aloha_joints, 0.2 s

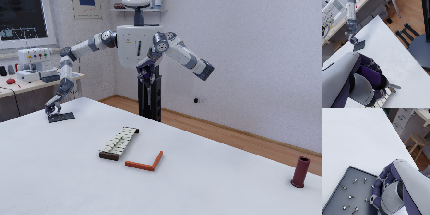R joints 29 68 -64 105 15 -53 114, 509 -390 3, 22 22 -95, 70 -71 0, 0, tips 18 39 106, 19 52 108, 7 45 63, -10 43 56, -22 42 51. L joints 55 52 -34 107 106 -102 -53, 444 233 291, 1 5 -100, 26 96 5, 27, tips 16 -22 124, 26 -65 125, 6 -63 125, -10 -43 56, -22 -41 51. Torso joints 706. Base. Camera 1510 714 617, -87 -33 -38, -36 93 1
[0.956, 0.903, -0.594, 1.862, 1.856, -1.788, -0.923, 0.28, 0.016, -0.022, 0.124, 0.026, -0.065, 0.125, 0.006, -0.063, 0.125, -0.010, -0.043, 0.056, -0.022, -0.041, 0.051, 0.500, 1.189, -1.112, 1.839, 0.256, -0.930, 1.997, 0.00, 0.018, 0.039, 0.106, 0.019, 0.052, 0.108, 0.007, 0.045, 0.063, -0.010, 0.043, 0.056, -0.022, 0.042, 0.051, 0.706, 0.000, 0.000, 0.000]

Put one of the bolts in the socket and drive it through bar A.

[0.958, 0.902, -0.594, 1.863, 1.857, -1.790, -0.920, 0.13, 0.019, -0.054, 0.113, 0.021, -0.050, 0.119, 0.005, -0.048, 0.118, -0.010, -0.043, 0.056, -0.021, -0.041, 0.051, 0.499, 1.190, -1.111, 1.840, 0.256, -0.930, 1.998, 0.00, 0.018, 0.045, 0.103, 0.020, 0.047, 0.104, 0.007, 0.045, 0.062, -0.011, 0.043, 0.056, -0.022, 0.042, 0.051, 0.706, 0.000, 0.000, 0.000]
